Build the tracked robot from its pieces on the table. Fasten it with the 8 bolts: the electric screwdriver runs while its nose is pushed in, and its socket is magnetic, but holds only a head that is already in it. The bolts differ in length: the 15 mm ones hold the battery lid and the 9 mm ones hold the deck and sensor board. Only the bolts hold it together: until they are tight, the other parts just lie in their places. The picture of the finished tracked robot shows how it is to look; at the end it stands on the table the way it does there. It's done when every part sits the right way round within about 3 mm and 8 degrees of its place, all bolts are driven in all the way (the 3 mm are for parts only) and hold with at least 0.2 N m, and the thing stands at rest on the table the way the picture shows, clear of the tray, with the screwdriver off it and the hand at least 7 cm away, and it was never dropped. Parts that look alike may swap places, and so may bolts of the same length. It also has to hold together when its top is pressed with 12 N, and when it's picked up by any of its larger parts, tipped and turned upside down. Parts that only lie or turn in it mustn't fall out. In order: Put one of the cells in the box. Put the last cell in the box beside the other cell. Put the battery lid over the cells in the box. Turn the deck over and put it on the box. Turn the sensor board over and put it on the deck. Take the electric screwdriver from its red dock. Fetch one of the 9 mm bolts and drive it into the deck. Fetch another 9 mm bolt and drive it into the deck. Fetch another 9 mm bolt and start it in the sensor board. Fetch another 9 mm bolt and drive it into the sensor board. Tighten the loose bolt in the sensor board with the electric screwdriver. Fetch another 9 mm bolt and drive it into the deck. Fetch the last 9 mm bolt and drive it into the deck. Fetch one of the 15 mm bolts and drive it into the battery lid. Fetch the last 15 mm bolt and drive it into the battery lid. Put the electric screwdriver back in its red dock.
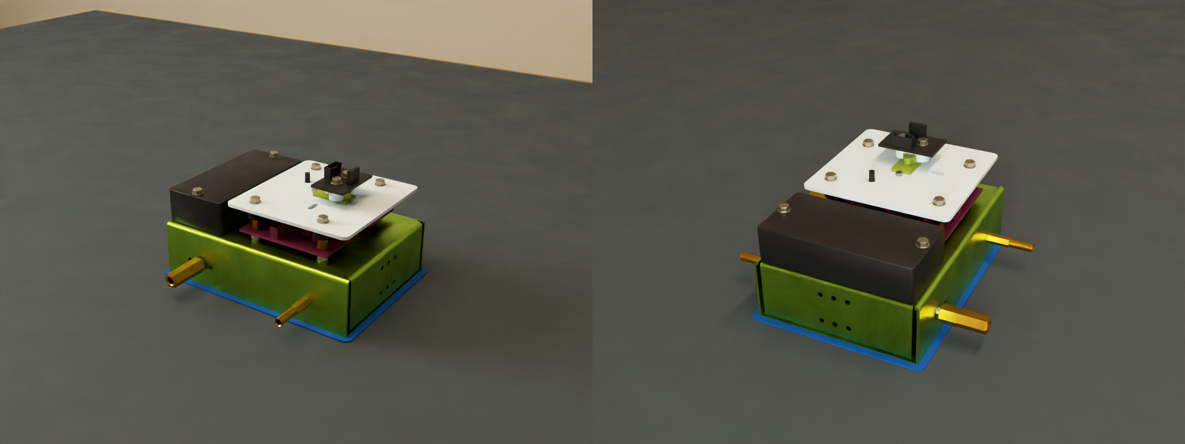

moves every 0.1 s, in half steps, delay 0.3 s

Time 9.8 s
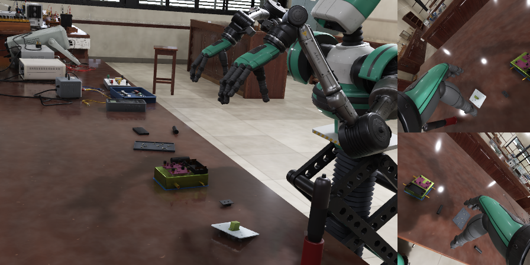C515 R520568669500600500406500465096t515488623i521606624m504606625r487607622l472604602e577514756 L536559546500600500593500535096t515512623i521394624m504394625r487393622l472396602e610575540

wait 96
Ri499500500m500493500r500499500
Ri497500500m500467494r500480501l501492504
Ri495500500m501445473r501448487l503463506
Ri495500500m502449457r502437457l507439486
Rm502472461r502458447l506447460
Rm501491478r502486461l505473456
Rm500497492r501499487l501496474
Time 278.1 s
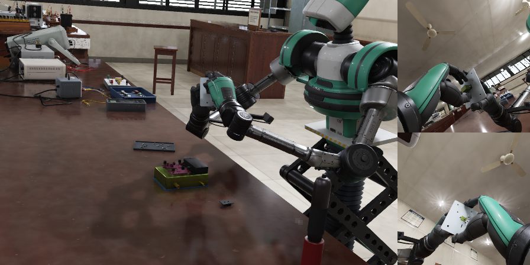C515 R521571625515471405493404528083t515498625i523600626m506592626r490542557l479542552e554595732 L522569620466526590509596475031t515476624i524431625m506430625r490459566l479461560e617602567

hold
hold
hold
hold
Ri500496501
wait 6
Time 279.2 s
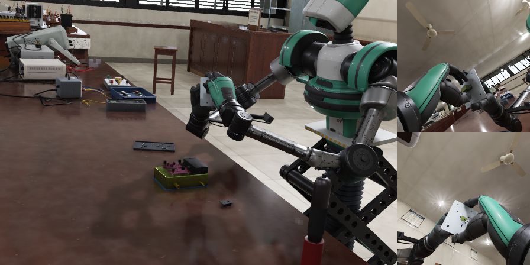C515 R521571625515471405493404528083t515498625i523600626m506592626r490542557l479542552e554595732 L522569620466526590509596475031t515476624i524431625m506430625r490459566l479461560e617602567

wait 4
Rt500505501
hold
hold
Rt500505500
hold
hold
Rt500505501m500498500
Rt500506501i500496501
hold
hold
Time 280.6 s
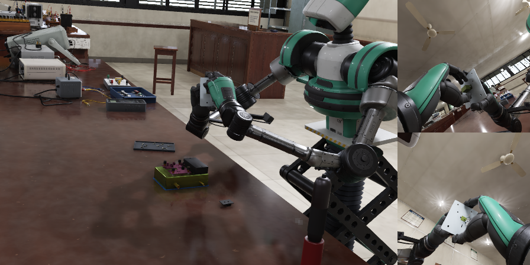C515 R521571625515471405493404528082t515499625i523600626m506592626r490542557l479542552e554595732 L522569620466526590509596475031t515476624i524431625m506430625r490459566l479461560e617602567

hold
R500500506 L503498494
R498502515 L506494480
R498506521501502501500 L511490468
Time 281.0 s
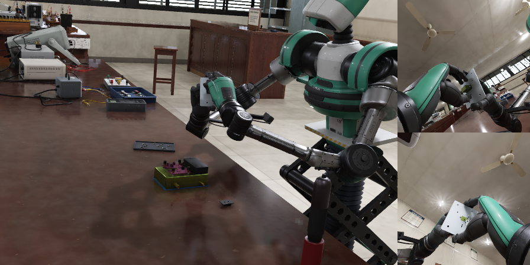C515 R521571625515471405493404528082t515499625i523600626m506591626r490542557l479542552e554595732 L522569620466526590509596475031t515476624i524431625m506430625r490459566l479461560e617602567

R496508523501504501500 L514488462
R495512518504510499500 L518488461497496494500
R494514505511520498500 L517488460496488487500e540484463
R495514494516528496500 L514490465492480483500
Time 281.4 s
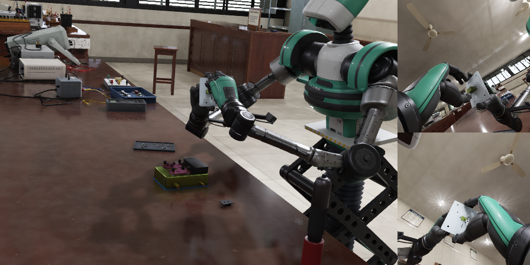C515 R520572628513472405494404528082t515499625i523600626m506591626r490542557l479542552e555595735 L524568614466526590509596475031t515476624i524431625m506430625r490459566l479461560e619601565

R495512486517530495500t501505501 L512494475490478477500
R494514484520532495500e519506523 L511496482488476475500
R492514483521532497500 L509496483490474477500
R492516483521530497500 L508498485490474477500
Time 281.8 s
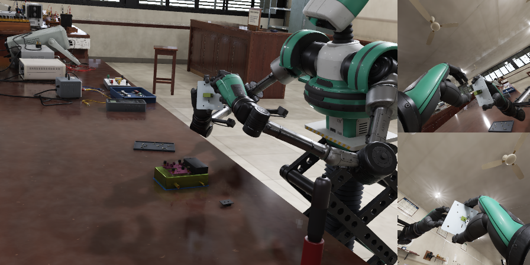C515 R518576628496481402495402519082t515499625i523600626m506591626r490542557l479542552e559596740 L526566607459536584525593472031t515476624i524431625m506430625r490459566l479461560e628597557

R491514484523528495500 L508496485488476475500
R492514483526528495500 L508496485488476475500
R491516481527526497500 L506496483488474475500
R489516480527524497500 L508496485488474475500
